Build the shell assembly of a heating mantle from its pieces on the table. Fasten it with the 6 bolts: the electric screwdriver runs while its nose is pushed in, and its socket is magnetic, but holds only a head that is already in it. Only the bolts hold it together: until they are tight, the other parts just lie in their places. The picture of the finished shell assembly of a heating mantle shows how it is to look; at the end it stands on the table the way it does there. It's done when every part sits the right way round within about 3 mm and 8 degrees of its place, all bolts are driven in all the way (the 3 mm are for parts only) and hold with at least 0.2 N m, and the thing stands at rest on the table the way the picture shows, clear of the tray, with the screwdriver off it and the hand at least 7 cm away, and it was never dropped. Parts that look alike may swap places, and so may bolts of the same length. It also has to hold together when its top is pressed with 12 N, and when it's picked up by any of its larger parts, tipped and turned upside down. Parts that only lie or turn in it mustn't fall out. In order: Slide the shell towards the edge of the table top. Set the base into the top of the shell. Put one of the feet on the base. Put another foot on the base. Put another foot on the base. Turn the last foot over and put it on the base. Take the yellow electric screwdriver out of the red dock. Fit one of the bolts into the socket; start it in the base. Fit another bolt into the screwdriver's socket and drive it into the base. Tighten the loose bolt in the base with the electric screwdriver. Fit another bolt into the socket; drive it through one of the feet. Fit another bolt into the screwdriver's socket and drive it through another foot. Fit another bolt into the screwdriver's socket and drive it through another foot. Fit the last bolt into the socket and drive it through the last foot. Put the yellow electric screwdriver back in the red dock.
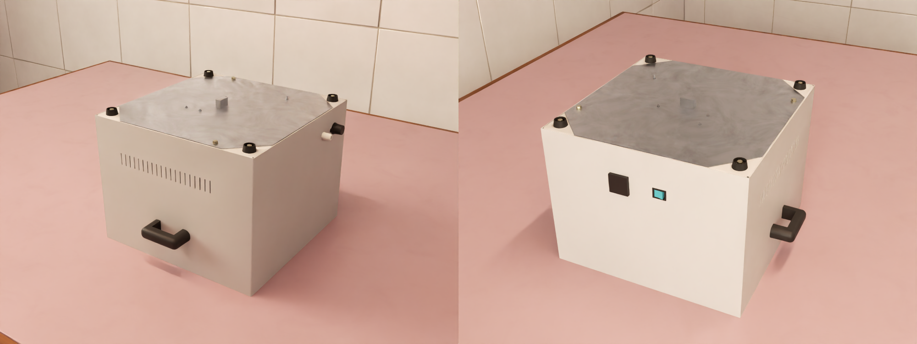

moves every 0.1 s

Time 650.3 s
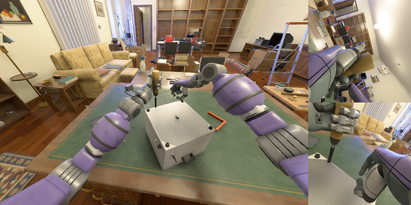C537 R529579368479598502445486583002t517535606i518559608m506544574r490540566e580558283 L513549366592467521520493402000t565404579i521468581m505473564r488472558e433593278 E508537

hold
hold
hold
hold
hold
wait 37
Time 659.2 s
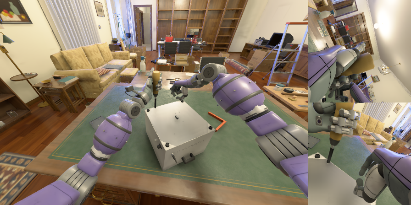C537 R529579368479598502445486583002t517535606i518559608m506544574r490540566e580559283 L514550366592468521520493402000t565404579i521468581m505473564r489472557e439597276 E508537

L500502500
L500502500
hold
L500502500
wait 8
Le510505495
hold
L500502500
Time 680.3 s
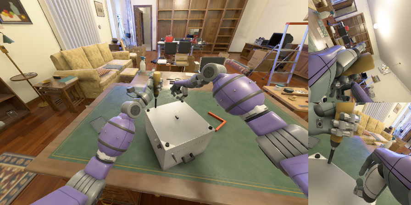C537 R529579368479598503445486583002t517535606i518559608m506544574r490540566e580559283 L514551366593469521520494402000t566405579i521468581m505473564r489472557e446599273 E508537

hold
hold
hold
hold
hold
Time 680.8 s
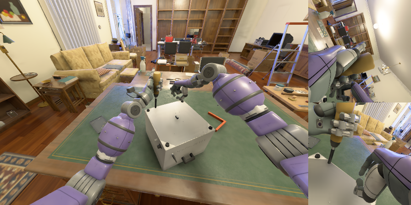C537 R529579368479598503445486583002t517535606i518559608m506544574r490540566e580559283 L515551366593469521520494402000t566405579i521468581m505473564r489472557e446599273 E508537

hold
hold
hold
hold
hold
hold
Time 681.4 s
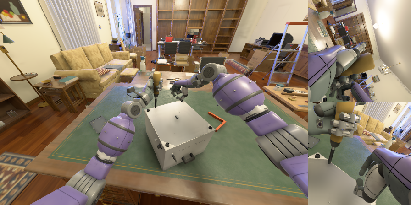C537 R529579368479598503445486583002t517535606i518559608m506544574r490540566e580559283 L515551366593469521520494402000t566405579i521468581m505473564r489472557e446599273 E508537

hold
hold
hold
hold
hold
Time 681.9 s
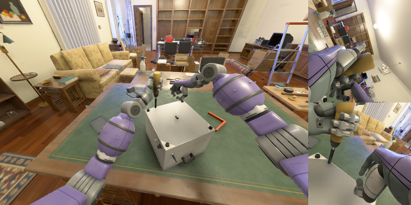C537 R529579368479598503445486583002t517535606i518559608m506544574r490540566e580559283 L515551366593469521520494402000t566405579i521468581m505473564r489472557e446599273 E508537

hold
hold
hold
hold
hold
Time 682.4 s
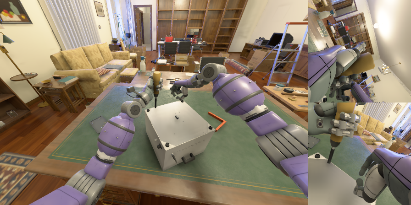C537 R529579368479598502445486583002t517535606i518559608m506544574r490540566e580558283 L514551367593469521520494402000t566405579i521468581m505473564r489472557e446599273 E508537

hold
hold
hold
hold
hold
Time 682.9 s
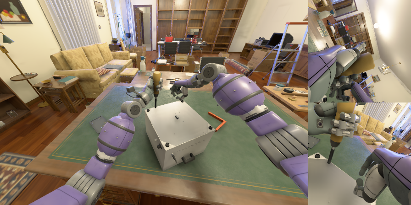C537 R529579368479598502445486583002t517535606i518559608m506544574r490540566e580558283 L514551367593469521520494402000t566405579i521468581m505473564r489472557e446599274 E508537

hold
hold
hold
hold
hold
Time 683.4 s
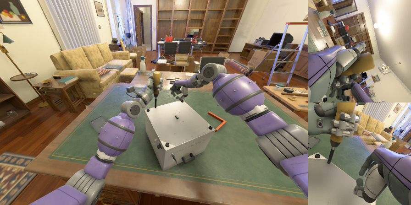C537 R529579368479598502445486583002t517535606i518559608m506544574r490540566e580558283 L514551367593469521520494402000t566405579i521468581m505473564r489472557e446599273 E508537

hold
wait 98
L500502500
L499501500
L499499501
L498497501
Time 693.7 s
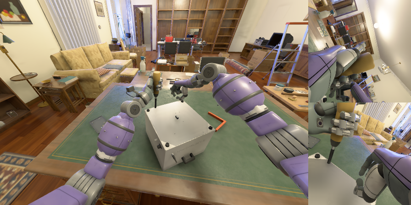C537 R529579368479598502445486583002t517535606i518559608m506544574r490540566e580558283 L514550367593469520519493402000t566404579i521468581m505473564r489472557e446599274 E508537

L498496500
L498493499
L499492499e499499502
hold
hold
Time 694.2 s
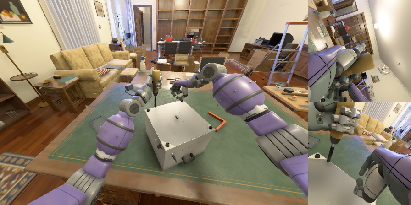C537 R529579368479598502445486583002t517535606i518559608m506544574r490540566e580558283 L514548366592468521520493402000t565404579i521468581m505473564r488472557e446598274 E508537

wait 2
L500499499500500500500
hold
L500500500
hold
L500497500
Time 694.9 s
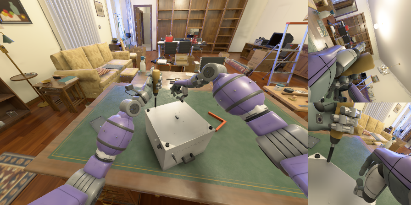C537 R529579368479598502445486583002t517535606i518559608m506544574r490540566e580558283 L514548366592467521520493402000t565404579i521468581m505473564r488472557e446599274 E508537

L501490500e498496505
L501484500e496494508
L500481500e496492510
L499480501e496492510
L499481501e494492511
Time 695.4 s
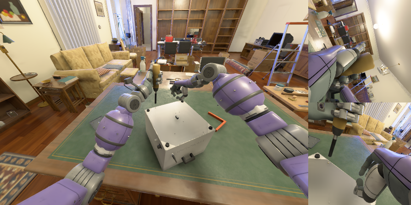C537 R529579368479598502445486583002t517535606i518559608m506544574r490540566e580558283 L514541367592467521520493402000t565404579i521468581m505473564r488472557e444596278 E508537

L500486500
Le497496504
hold
L500500500
hold
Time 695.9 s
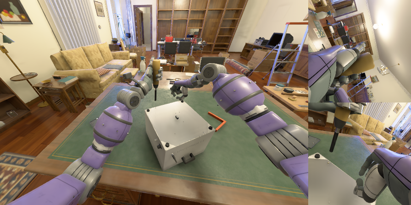C537 R529579368479598502445486583002t517535606i518559608m506544574r490540566e580559283 L514537367592467521520493402000t565404579i521468581m505473564r488472557e443594280 E508537

hold
L500499500
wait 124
B500502500
B500504500
B501507500
B501510500
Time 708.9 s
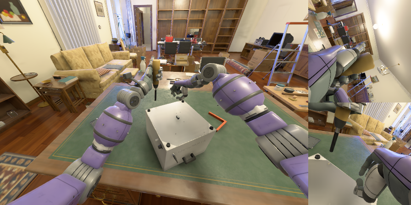C537 R529579368479598502445486583002t517535606i518559608m506544574r490540566e580559283 L514537367592468521520493402000t565404579i521468581m505473564r488472557e443594280 E508537

B501514500
B501517500
B501519500
B502521500
B502524500
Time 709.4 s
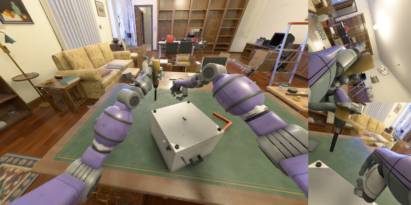C537 R529579368479598502445486583002t517535606i518559608m506544574r490540566e580559283 L514537367592467521520493402000t565404579i521468581m505473564r488472557e443594280 E508537

B502526500
B502528500
B502530500
B502533500
B503535500
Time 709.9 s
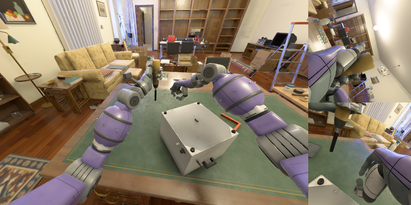C537 R529579368479598502445486583002t517535606i518559608m506544574r490540566e579559283 L514537367592468521520493402000t565404579i521468581m505473564r488472557e443594280 E508537

B503536500
B503537500
B503538500
B503540500
B503541500
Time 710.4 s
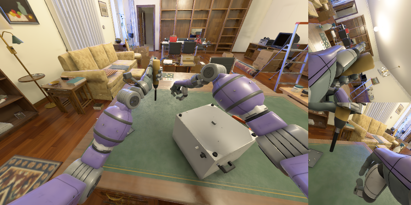C537 R529579368479598502445486583002t517535606i518559608m506544574r490540566e579559283 L514537367592468521520493402000t565404579i521468581m505473564r488472557e443594280 E508537

B503540500
B503540500
B503541500
B503541500
B503541500
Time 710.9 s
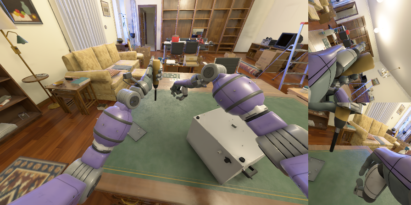C537 R529579368479598502445486583002t517535606i518559608m506544574r490540566e580559283 L514537367592468521520493402000t565404579i521468581m505473564r488472557e443594280 E508537

B503540500
B503539500
B503539500
B503538500
B503537500
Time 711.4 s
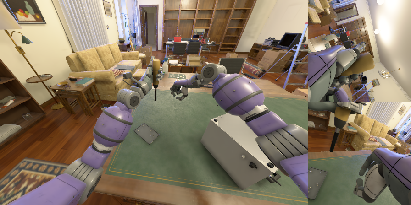C537 R529579368479598502445486583002t517535606i518559608m506544574r490540566e580559283 L514537367592467521520493402000t565404579i521468581m505473564r488472557e443594280 E508537

B503534500
B502532500
B502530500
B502529500
B502526500
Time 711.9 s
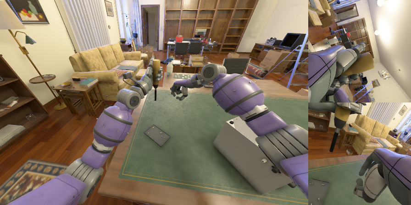C537 R529579368479598502445486583002t517535606i518559608m506544574r490540566e580559283 L514537367592467521520493402000t565404579i521468581m505473564r488472557e443594280 E508537

B502524500
B502521500
B502519500
B501516500
B501513500
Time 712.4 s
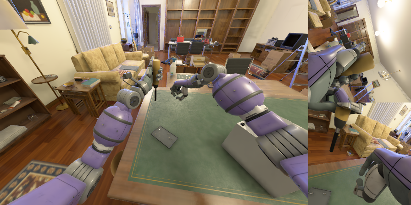C537 R529579368479598502445486583002t517535606i518559608m506544574r490540566e580559283 L514537367592467521520493402000t565404579i521468581m505473564r488472557e443594280 E508537

B501511500
B500508500
B500504500
hold
hold
